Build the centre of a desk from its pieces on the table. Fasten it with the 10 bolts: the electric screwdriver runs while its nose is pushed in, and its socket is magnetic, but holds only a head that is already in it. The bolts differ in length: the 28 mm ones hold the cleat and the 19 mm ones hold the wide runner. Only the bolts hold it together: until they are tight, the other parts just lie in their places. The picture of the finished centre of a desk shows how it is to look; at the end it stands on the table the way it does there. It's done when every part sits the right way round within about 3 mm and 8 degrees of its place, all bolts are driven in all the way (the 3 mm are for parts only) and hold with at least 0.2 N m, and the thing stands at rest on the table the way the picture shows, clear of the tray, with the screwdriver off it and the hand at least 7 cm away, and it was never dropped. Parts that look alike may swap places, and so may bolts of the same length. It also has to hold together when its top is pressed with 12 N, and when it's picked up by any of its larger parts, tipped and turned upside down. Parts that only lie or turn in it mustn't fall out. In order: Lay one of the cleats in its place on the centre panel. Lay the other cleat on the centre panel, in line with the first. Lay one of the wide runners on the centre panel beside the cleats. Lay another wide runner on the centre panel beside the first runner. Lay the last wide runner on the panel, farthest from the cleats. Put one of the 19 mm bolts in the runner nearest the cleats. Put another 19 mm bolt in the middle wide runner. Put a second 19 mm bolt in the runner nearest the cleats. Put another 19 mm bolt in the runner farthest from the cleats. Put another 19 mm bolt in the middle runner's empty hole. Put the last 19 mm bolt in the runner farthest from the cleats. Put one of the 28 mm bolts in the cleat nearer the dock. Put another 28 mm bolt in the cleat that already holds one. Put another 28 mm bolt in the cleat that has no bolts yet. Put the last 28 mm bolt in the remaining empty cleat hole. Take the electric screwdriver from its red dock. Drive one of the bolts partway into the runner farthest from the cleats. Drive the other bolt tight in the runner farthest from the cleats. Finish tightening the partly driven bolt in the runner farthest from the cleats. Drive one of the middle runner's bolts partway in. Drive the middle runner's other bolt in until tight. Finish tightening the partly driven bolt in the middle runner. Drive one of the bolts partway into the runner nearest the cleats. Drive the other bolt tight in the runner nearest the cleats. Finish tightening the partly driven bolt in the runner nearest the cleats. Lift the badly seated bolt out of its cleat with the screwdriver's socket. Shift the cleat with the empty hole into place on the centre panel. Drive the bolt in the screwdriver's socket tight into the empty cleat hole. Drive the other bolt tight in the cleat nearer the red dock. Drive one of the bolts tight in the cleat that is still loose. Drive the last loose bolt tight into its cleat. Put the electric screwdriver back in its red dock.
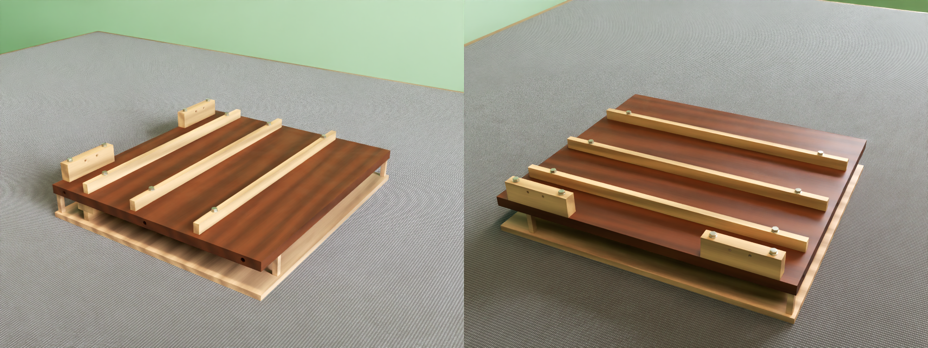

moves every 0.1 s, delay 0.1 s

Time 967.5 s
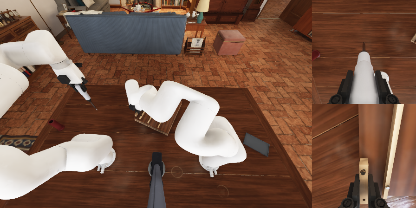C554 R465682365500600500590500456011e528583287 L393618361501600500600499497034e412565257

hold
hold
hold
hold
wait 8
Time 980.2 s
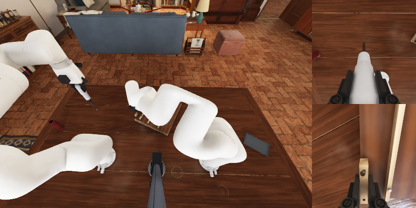C554 R465683365499600503589502455011e527584285 L393618361501600500600499497034e412565257

hold
hold
hold
hold
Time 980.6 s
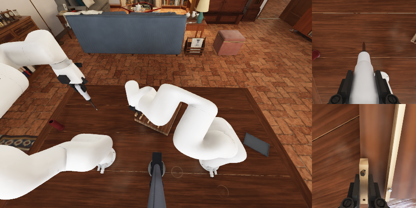C554 R465683365499600503589502455011e527584285 L393618361501600500600499497034e412565257

hold
hold
hold
hold
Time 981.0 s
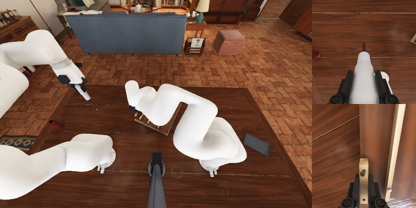C554 R465683365499600503589502455011e526584285 L393618361501600500600499497034e412565257

hold
hold
hold
hold
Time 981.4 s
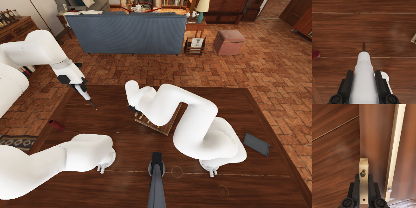C554 R465683365499600503589502455011e526584285 L393618361501600500600499497034e412565257

hold
hold
hold
hold
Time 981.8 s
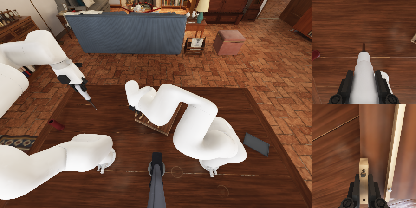C554 R465683365499600503589502455011e526584285 L393618361501600500600499497034e412565257

hold
hold
hold
hold
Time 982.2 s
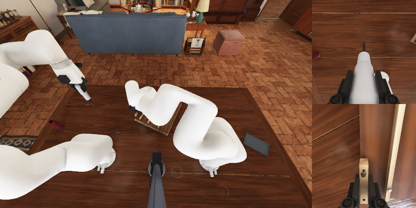C554 R465683365499600503589502455011e526584285 L393618361501600500600499497034e412565257

hold
hold
hold
hold
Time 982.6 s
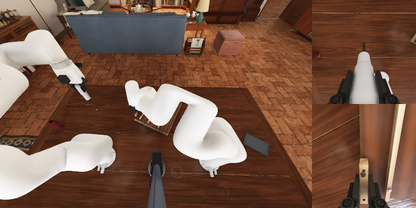C554 R465683365499600503589502455011e526584285 L393618361501600500600499497034e412565257

hold
hold
R499502499
R499502498
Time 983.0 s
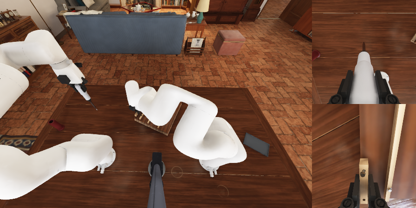C554 R465683365499600503589502455011e526584285 L393618361501600500600499497034e412565257

hold
hold
hold
R499503498
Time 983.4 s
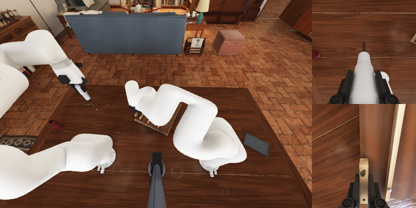C554 R465683365499600503589502455011e526584285 L393618361501600500600499497034e412565257

hold
hold
hold
hold
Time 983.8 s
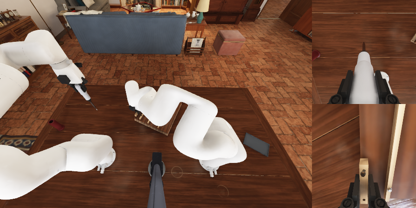C554 R465683365499600503589502455011e526584285 L393618361501600500600499497034e412565257

Re496504496
hold
hold
hold
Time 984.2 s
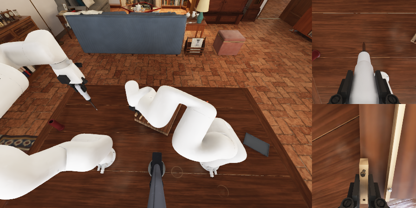C554 R465683365499600503589502455011e526585284 L393618361501600500600499497034e412565257

hold
hold
hold
hold
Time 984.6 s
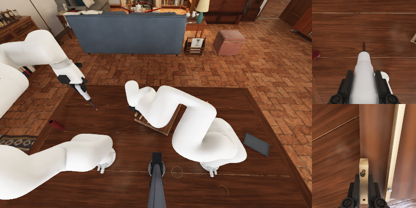C554 R465683365499600503589502455011e526585284 L393618361501600500600499497034e412565257

hold
hold
hold
hold
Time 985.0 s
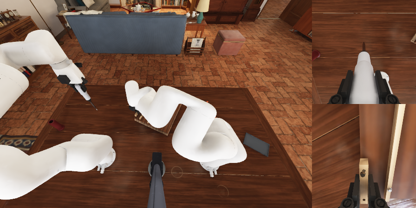C554 R465683365499600503589502455011e526585284 L393618361501600500600499497034e412565257

hold
hold
hold
hold
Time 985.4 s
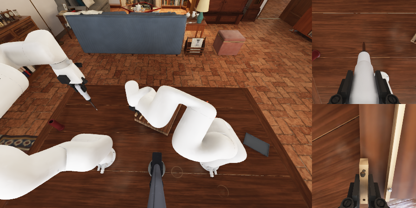C554 R465683365499600503589502455011e526585284 L393618361501600500600499497034e412565257

hold
hold
hold
hold
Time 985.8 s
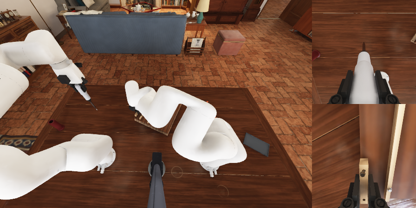C554 R465683365499600503589502455011e526585284 L393618361501600500600499497034e412565257

hold
hold
hold
hold
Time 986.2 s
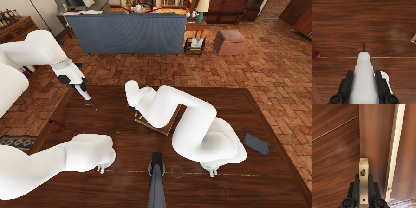C554 R465683365499600503589502455011e526585284 L393618361501600500600499497034e412565257

hold
hold
hold
hold
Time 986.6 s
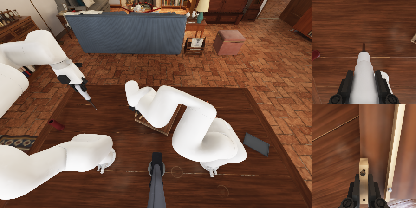C554 R465683365499600503589502455011e526585284 L393618361501600500600499497034e412565257

hold
hold
hold
hold
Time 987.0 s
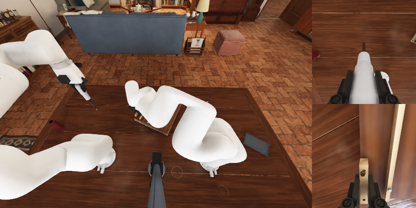C554 R465683365499600503589502455011e526585284 L393618361501600500600499497034e412565257

hold
hold
hold
hold
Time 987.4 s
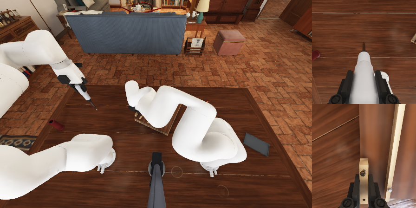C554 R465683365499600503589502455011e526585284 L393618361501600500600499497034e412565257

hold
hold
hold
hold
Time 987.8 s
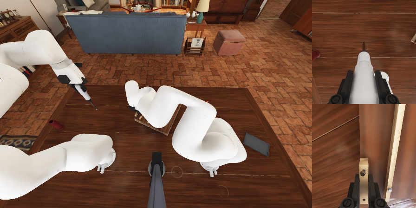C554 R465683365499600503589502455011e526585284 L393618361501600500600499497034e412565257

hold
hold
hold
hold
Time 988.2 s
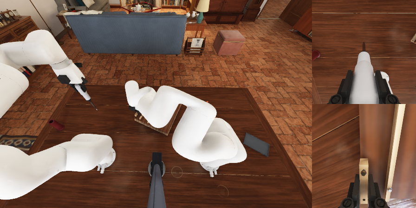C554 R465683365499600503589502455011e526585284 L393618361501600500600499497034e412565257

hold
hold
hold
hold
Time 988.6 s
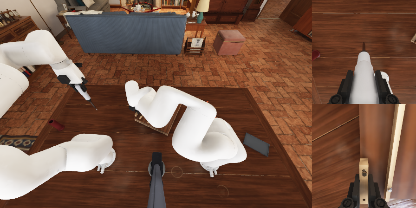C554 R465683365499600503589502455011e526585284 L393618361501600500600499497034e412565257

hold
hold
hold
hold
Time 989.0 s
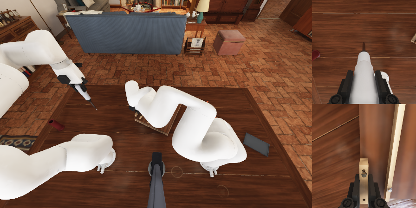C554 R465683365499600503589502455011e526585284 L393618361501600500600499497034e412565257

hold
hold
hold
hold
